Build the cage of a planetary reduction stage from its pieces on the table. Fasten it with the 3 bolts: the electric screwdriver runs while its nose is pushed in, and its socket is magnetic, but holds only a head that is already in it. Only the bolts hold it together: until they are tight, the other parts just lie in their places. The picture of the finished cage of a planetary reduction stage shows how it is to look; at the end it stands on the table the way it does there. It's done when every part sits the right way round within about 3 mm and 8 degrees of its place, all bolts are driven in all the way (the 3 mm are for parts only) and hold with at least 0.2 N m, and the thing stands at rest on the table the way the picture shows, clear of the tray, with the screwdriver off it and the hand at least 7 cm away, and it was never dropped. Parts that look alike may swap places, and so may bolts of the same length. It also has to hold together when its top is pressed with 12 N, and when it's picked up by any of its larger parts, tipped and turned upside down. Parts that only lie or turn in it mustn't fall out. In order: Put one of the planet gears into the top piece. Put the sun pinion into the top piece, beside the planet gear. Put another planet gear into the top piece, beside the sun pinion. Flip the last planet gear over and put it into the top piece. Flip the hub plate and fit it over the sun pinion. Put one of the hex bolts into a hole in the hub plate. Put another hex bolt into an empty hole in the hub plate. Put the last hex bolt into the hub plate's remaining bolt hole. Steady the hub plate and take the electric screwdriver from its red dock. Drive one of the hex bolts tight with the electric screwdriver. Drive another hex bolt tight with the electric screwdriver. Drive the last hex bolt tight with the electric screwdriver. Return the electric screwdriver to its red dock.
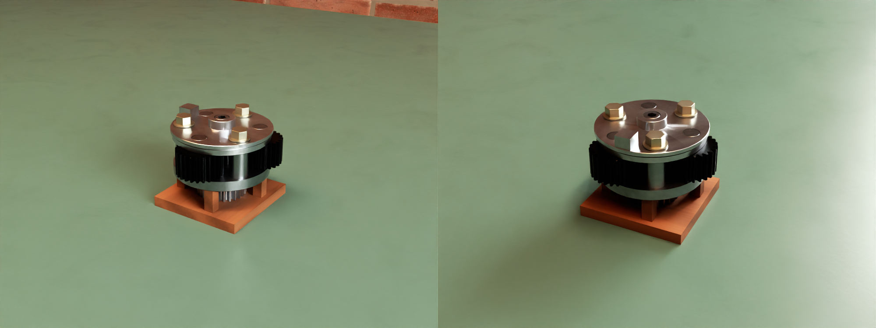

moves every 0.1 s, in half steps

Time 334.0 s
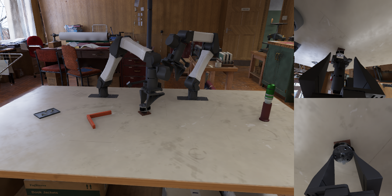C520 R494607511496600497456501590056 L535578540461586468559497419068

R494504502
R498504504502502502500
hold
R498504504
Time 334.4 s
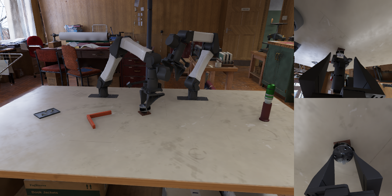C520 R495608512496600497456501590056 L535578540461586468559497419068

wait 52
R494502502
R494502500500504502500
R494502502502516502500
R494502504502526502500
R494500504500534502500
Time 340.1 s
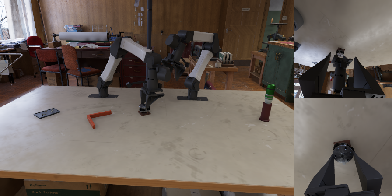C520 R494608512495600498465500594056 L535578540461586468559497419068

R496500504500536502500
R496502504502538500500
R498502504502534500500
R498502502500528500500
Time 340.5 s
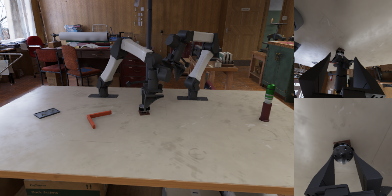C520 R494608512495600499484500599056 L535578540461586468559497419068

R498502502500520502514
R498502502500512502508
R498500502
hold
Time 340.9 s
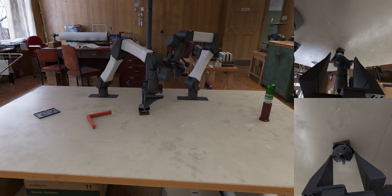C520 R494608512494600499490500600064 L535578540461586468559497419068

hold
R500494500
R500486500
R498470500
R498460500
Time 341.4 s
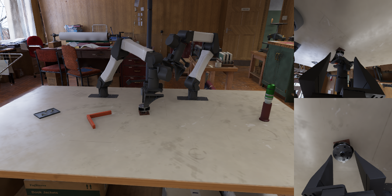C520 R494605512494600499491500600064 L535578540461586468559497419068

R498462500
R498472500
hold
hold
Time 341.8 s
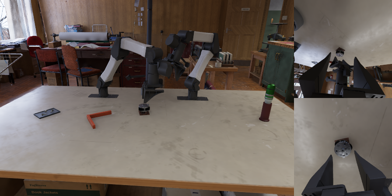C520 R494600512494600499491500600064 L535578540461586468559497419068

hold
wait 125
R494496502500502500464 L498500498
R484492501500506498500 L489498493500498500500
R462486503500512494500 L477504484
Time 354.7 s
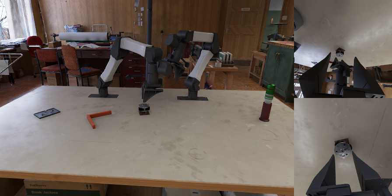C520 R493599512495600499492500600041 L534578540461586468559497419068

R434482505499520488500 L460520471498498504500
R410480509499528482500 L447538464496498506500
R396484510498534480500 L443554462
R394488508498536480500 L447562466496498504500
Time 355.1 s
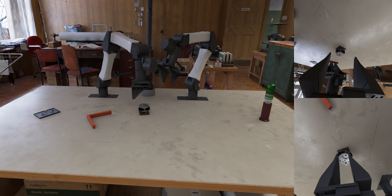C520 R477596513504600499508501600028 L526584534459585467560497420068

R396492508497538482500 L454562469496500504500
R400494507497540482500 L464558475498498504500
R404496507495540482500 L470552480498500504500
R408498507495540484500 L479542488
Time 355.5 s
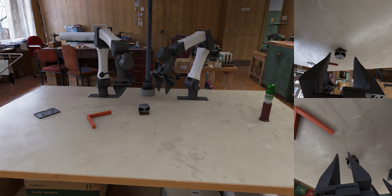C520 R458595514514599494532501595028 L518595529457583465560497420068

R412498507493540484500 L485530491498500502500
R416500504493540486500 L492518495
R418502504493540486500
R420504504493540486500 L498504500
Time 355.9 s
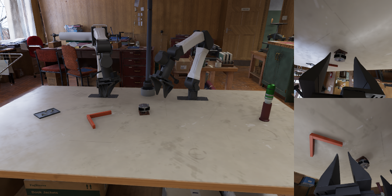C520 R442595515520597485555502583028 L517599528457583465560497420068

R422504502491540489500
R422504502491540489500
R422504502491540489500
R424504504489540491500
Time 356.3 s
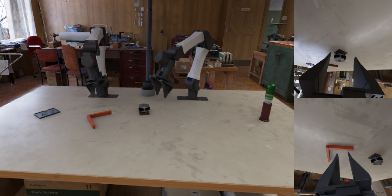C520 R427596515521594474575501566028 L517599528457583465560497420068

R424506502489540491500
R422506502489540491500
R420508502487540491500
R420508502487540493500
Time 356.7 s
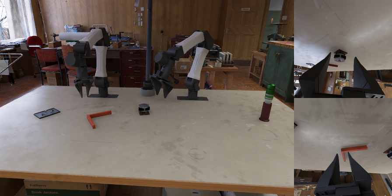C520 R412597516518591463589501545028 L517599528457583465560497420068

R416510502487540493500
R412512503486540495500
R410514503486540495500
R404516503484540495500
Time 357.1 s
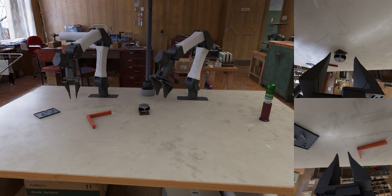C520 R395599516509587451598501520028 L517599528457583465560497420068

R400520504484538495500
R398522506482536497500
R402526505484532499500
R414526502486528499500
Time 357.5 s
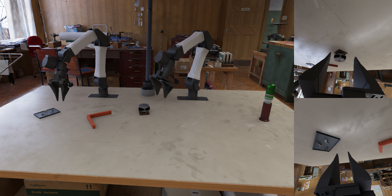C520 R376603517498581441600501497028 L517599528457583465560497420068

R428524501488522499500
R446520502490516499500
R464516501492510501500
R478512500
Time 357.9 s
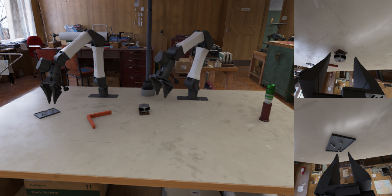C520 R365607518491577437599500486028 L517599528457583465560497420068

hold
R498502498498502498500
hold
hold
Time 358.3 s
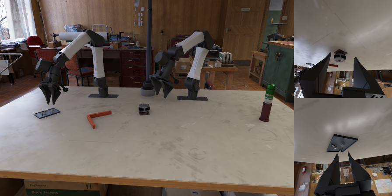C520 R364608518490576436599500484028 L517599529457583465560497420068

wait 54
R500504498500500500489
R502510496
R502520494500500498500
R501528492
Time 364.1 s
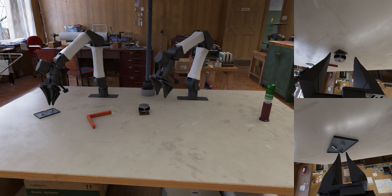C520 R364609517490577436599500484017 L517599529457583465560497420068

R503530492502500498500
R504524494502500498500
R502514496
hold
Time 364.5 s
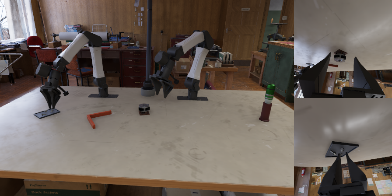C520 R365614516492577437599498485017 L517599529457583465560497420068

R498504500
hold
hold
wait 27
R498504498500502500500
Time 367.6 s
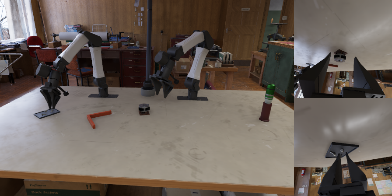C520 R365614516492577437599498485017 L517599529457583465560497420068

R498508498
R498512500500504500500
R498514498500506500500
R498512498
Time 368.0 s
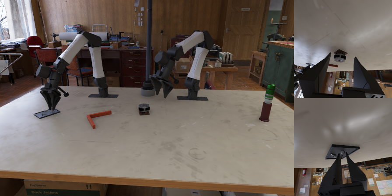C520 R365616516491577437599498483017 L517599529457583465560497420068

R498510498500504500500
R498506500
hold
R498502500500502500497
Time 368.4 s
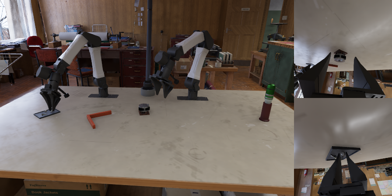C520 R364617516490577437598498482017 L517599529457583465560497420068

hold
R500502500500500500497
hold
R500502500500500500497
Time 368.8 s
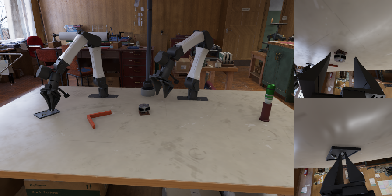C520 R364617516490577437598498482012 L517599529457583465560497420068

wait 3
R500500500
R500494500
R502480500
R500462500
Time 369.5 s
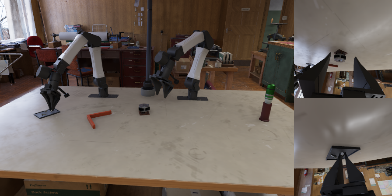C520 R364616516490577437598498482011 L517599529457583465560497420068

R500456500
R500462500
R500474502
hold
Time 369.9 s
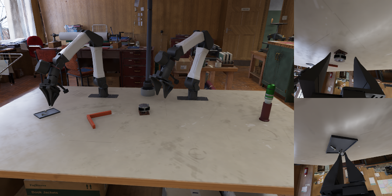C520 R364609516490577437598498482011 L517599529457583465560497420068

hold
hold
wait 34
R506496500500502498500
R516490499502502494500
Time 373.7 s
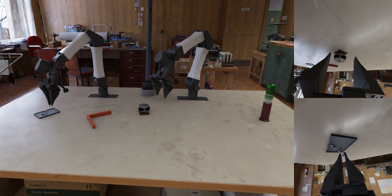C520 R365608516490577437598498481011 L517599529457583465560497420068

R538482497503506486500
R566470495506510473500
R590464491507514465500
R602466490511514463500
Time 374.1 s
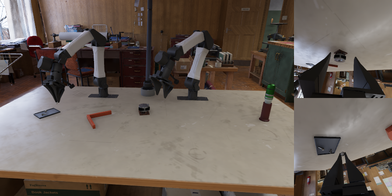C520 R377603514500580440595482475011 L517599529457583465560497420068

R608472492513514463500
R610476494515512465500
R612478494518510467500
R612480496520510468500
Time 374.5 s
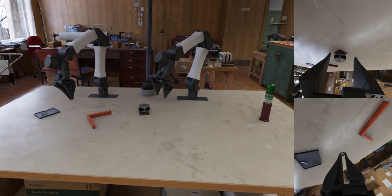C520 R398598513515584448587464466011 L517599529457583465560497420068

R612484496522508470500
R612486496524506472500
R610486494526506474500
R610488494528504476500
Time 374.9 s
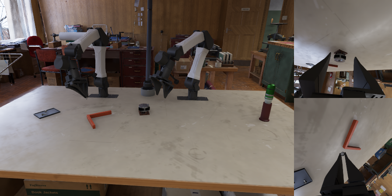C520 R419596512529587460578454456011 L517599529457583465560497420068

R610490496531504480500
R610492496533502483500
R610494494533502485500
R610496494533504489500
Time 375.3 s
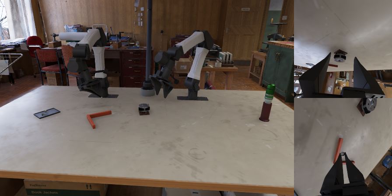C520 R440594510539590478572456447011 L517599529457583465560497420068

R610498496535504491500
R612498496536506495500
R610498494536506499500
R610500494536508501500
